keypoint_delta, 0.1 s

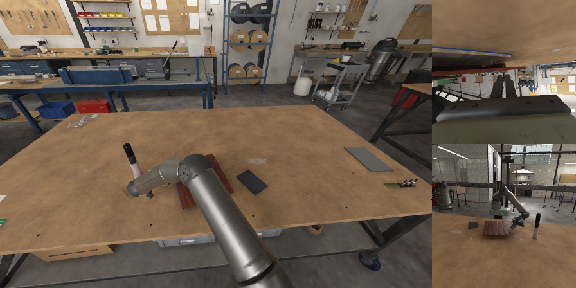R -230 637 621, 45 37 81, -87 0 49, 6. Base. Camera 1455, 0 60 80, 100 0 0

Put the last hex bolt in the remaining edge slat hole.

R500502500495500503505500497
